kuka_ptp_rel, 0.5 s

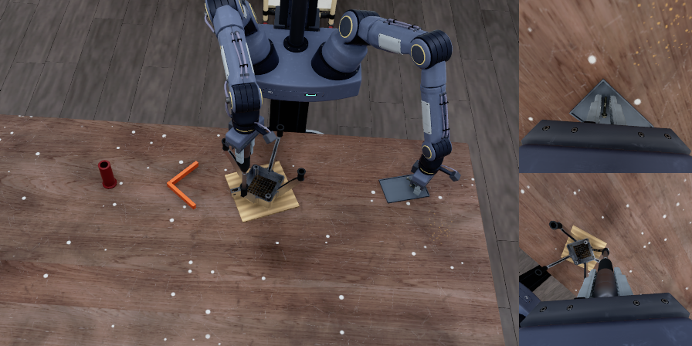R joints -16 48 -5 53 -16 84 -41, 603 -133 349, 0 -1 -100, 83 -55 1, 31. L joints 22 54 -19 88 -2 28 24, 444 441 15, 0 -1 -100, 82 -58 0, 15. Torso joints 574. Base. Camera 1623 -54 1661, -59 -2 -81, -7 100 2

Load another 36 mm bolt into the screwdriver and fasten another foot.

R: PTP_REL {A1 0.25, A2 0.44, A3 0.06, A4 -0.68, A5 0.17, A6 0.28, A7 -0.23}
R: GRIP(0.0)
